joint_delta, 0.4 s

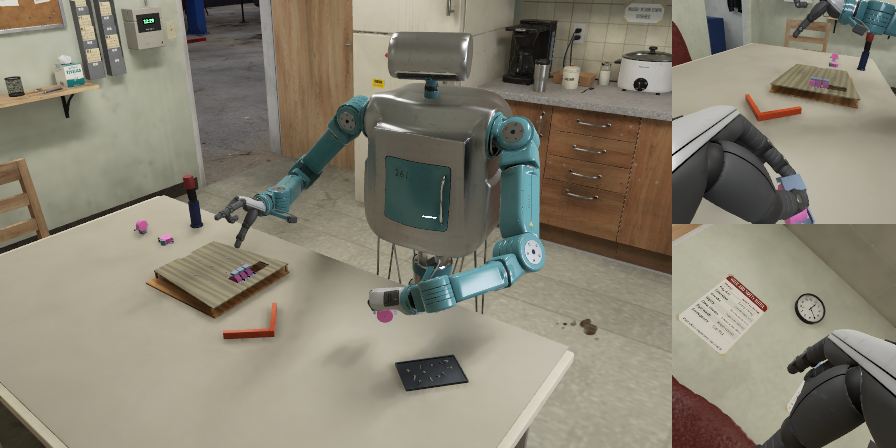R joints -2 44 -8 119 -51 -25 89, 538 -329 256, 88 0 -48, 48 0 88, 72, tips 15 -13 123, 15 105 124, 6 44 74. L joints 42 20 -30 73 88 -86 -21, 444 83 121, -60 -37 -70, -52 85 -1, 5, tips 15 -32 124, 16 -59 125, 6 -45 63. Torso joints 322. Base. Camera 1467 672 899, -74 -52 -43, -57 82 -3

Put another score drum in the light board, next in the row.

R502500496501501497497501t500500500i500500501m500500500 L500501501499501500498495t501488496i502512496m500500500 B489429397
